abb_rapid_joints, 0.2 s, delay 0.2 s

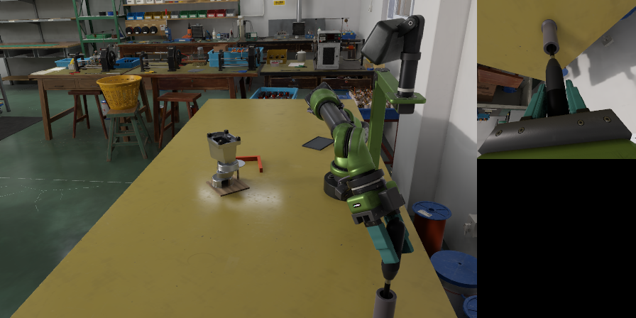R joints -59 53 53 56 -36 68 -61, -9 629 205, -40 40 -82, -70 -71 0, 37. Camera 173 1244 648, 16 -91 -39, -99 -16 -4
MoveAbsJ [-58.6,53.5,52.8,56.5,-36.2,68.2,-61.2], vmax, fine, tool0;
g_MoveTo 36.9;

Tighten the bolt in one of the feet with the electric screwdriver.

MoveAbsJ [-60.6,52.2,54.7,47.2,-41.3,79.8,-63.0], vmax, fine, tool0;
g_MoveTo 0.2;
